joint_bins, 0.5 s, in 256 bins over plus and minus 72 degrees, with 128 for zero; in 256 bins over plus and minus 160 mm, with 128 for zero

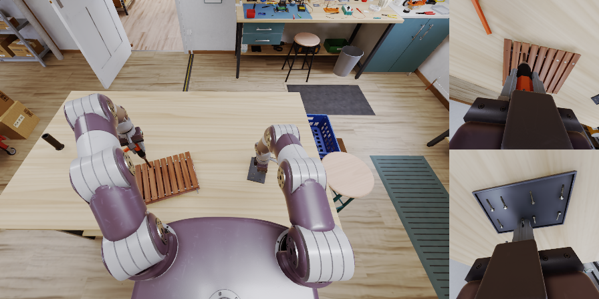R joints -3 84 13 63 -22 26 -54, 494 -199 778, -4 -17 -98, 98 -22 0, 2. L joints 28 54 18 67 0 40 -8, 497 415 971, -2 0 -100, 34 -94 0, 31. Torso joints 850. Base. Camera 14 2 1713, 55 1 -83, 2 -100 0

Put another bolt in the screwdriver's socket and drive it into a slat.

128 114 131 140 128 128 128 0 128 128 128 128 128 128 128 0 128 128 128 128
